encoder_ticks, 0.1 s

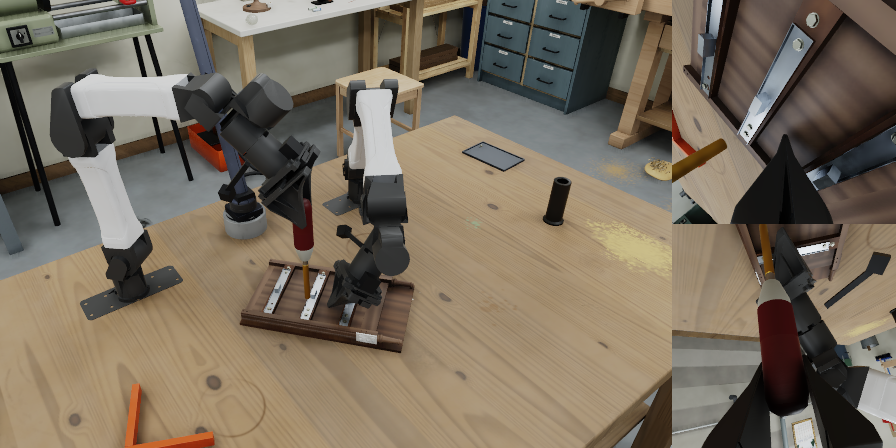R joints 40 -5 91 49 89 -1, 349 -52 243, 53 47 -70, -66 75 0, 35. L joints 32 33 89 42 57 10, 361 -8 32, -10 -58 -81, 42 71 -56, 0. Camera 1027 -464 782, -67 47 -58, 59 81 -2
2507,1993,3079,2604,3062,2039,35,2415,2422,3061,2530,2698,2166,0

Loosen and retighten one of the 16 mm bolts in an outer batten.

2507,1993,3080,2604,3062,2039,30,2415,2422,3061,2530,2698,2166,0
